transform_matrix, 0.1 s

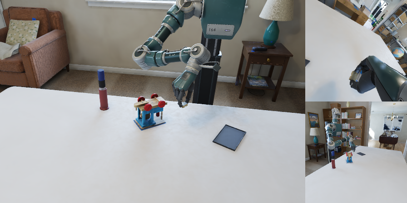R 481 -132 118, 0 0 -100, 80 -60 0, 14, tips 16 27 124, 15 67 125, 6 45 63, -10 43 56, -22 42 51. Base. Camera 1398 -135 662, -85 -13 -51, -15 99 1
matrix: 0.600 0.800 0.005 0.481 0.800 -0.600 0.004 -0.132 0.006 0.001 -1.000 0.118; gripper: 0.014; thumb: 0.016 0.027 0.124; index: 0.015 0.067 0.125; middle: 0.006 0.045 0.063; ring: -0.010 0.043 0.056; little: -0.022 0.042 0.051
base: 0.000 0.000 0.000

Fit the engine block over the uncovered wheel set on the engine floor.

matrix: 0.611 0.792 0.004 0.480 0.792 -0.611 0.004 -0.137 0.006 0.001 -1.000 0.135; gripper: 0.000; thumb: 0.017 0.039 0.121; index: 0.017 0.056 0.122; ring: -0.011 0.042 0.056; little: -0.021 0.041 0.051
